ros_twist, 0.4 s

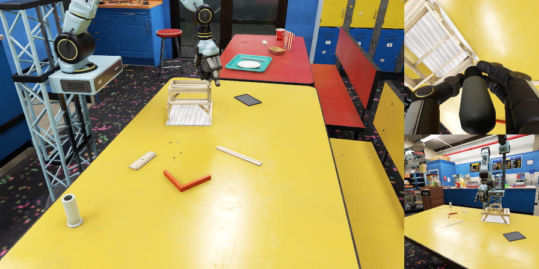R 645 76 244, 3 0 -100, 82 -57 3, 25, tips 0 -22 175, 30 18 178, 0 26 178, -30 95 177. Base. Camera 825 -1326 729, -12 86 -49, 99 14 -1

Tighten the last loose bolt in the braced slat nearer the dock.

twist: {linear: {x: 0.006, y: -0.004, z: 0.000}, angular: {x: -0.01, y: 0.00, z: 0.54}}
gripper: {position: 0.010}
thumb: {thumb_x: 0.000, thumb_y: 0.000, thumb_z: 0.000}
index: {index_x: 0.000, index_y: 0.000, index_z: 0.000}
middle: {middle_x: 0.000, middle_y: 0.000, middle_z: 0.000}
ring: {ring_x: 0.000, ring_y: 0.000, ring_z: 0.000}
cmd_vel: {linear: {x: 0.000, y: 0.000}, angular: {z: 0.000}}
